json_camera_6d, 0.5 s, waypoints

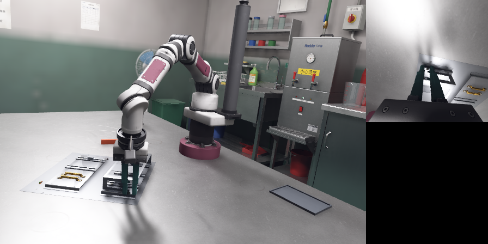R -140 178 741, -11 90 41, -99 -8 -8, 13. Camera 376, 10 -97 -22
{"arm": {"position": [-0.140, 0.178, 0.741], "rotation": [0.037, 0.419, -0.907, -0.994, -0.080, -0.078], "gripper": 0.013}}

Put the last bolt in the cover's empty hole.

{"arm": {"position": [-0.140, 0.172, 0.738], "rotation": [-0.013, 0.406, -0.914, -0.995, -0.092, -0.027], "gripper": 0.013}}
